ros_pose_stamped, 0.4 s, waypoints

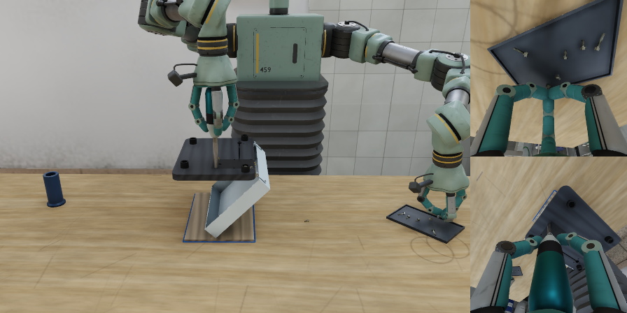R 616 -161 266, -2 2 -100, -99 -16 1, 23, tips 0 -19 146, 21 10 146, -12 9 146. L 554 380 16, -7 16 -99, -62 -78 -8, 0, tips 0 8 131, 7 -5 131, -7 -4 130. Base. Camera 1416 -90 515, -93 -4 -37, -4 100 -1
right_pose: {position: {x: 0.6161, y: -0.1610, z: 0.2659}, orientation: {x: -0.760, y: 0.650, z: 0.013, w: 0.004}}
right_gripper: {position: 0.0227}
right_thumb: {thumb_x: 0.0000, thumb_y: -0.0192, thumb_z: 0.1460}
right_index: {index_x: 0.0210, index_y: 0.0104, index_z: 0.1465}
right_middle: {middle_x: -0.0125, middle_y: 0.0090, middle_z: 0.1459}
left_pose: {position: {x: 0.5543, y: 0.3804, z: 0.0161}, orientation: {x: -0.942, y: 0.324, z: 0.056, w: 0.063}}
left_gripper: {position: 0.0002}
left_thumb: {thumb_x: 0.0000, thumb_y: 0.0078, thumb_z: 0.1310}
left_index: {index_x: 0.0068, index_y: -0.0047, index_z: 0.1308}
left_middle: {middle_x: -0.0070, middle_y: -0.0043, middle_z: 0.1302}
base: {forward: 0.0000, left: 0.0000, turn_left: 0.000}

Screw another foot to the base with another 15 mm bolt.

right_pose: {position: {x: 0.6161, y: -0.1604, z: 0.2657}, orientation: {x: -0.760, y: 0.650, z: 0.013, w: 0.004}}
right_gripper: {position: 0.0077}
right_thumb: {thumb_x: 0.0000, thumb_y: 0.0059, thumb_z: 0.1318}
right_index: {index_x: -0.0120, index_y: -0.0086, index_z: 0.1235}
right_middle: {middle_x: 0.0170, middle_y: -0.0093, middle_z: 0.1204}
left_pose: {position: {x: 0.5538, y: 0.3809, z: 0.0189}, orientation: {x: -0.942, y: 0.324, z: 0.057, w: 0.063}}
left_gripper: {position: 0.0000}
left_thumb: {thumb_x: 0.0000, thumb_y: 0.0066, thumb_z: 0.1305}
left_index: {index_x: 0.0042, index_y: -0.0022, index_z: 0.1285}
left_middle: {middle_x: -0.0050, middle_y: -0.0032, middle_z: 0.1291}
base: {forward: 0.0000, left: -0.0001, turn_left: 0.000}
